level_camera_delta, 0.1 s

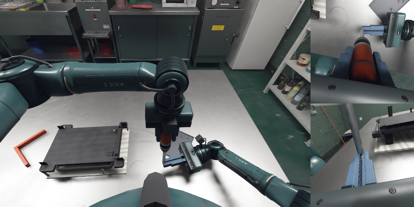R 40 552 250, -97 1 -25, -25 -1 97, 3. L 31 372 246, 0 100 0, 100 0 3, 34. Base. Head 0 44. Camera 1385, 0 69 72, 100 0 0

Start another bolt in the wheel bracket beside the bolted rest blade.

R500498500500500501502 L499500499499501500490 B500500500
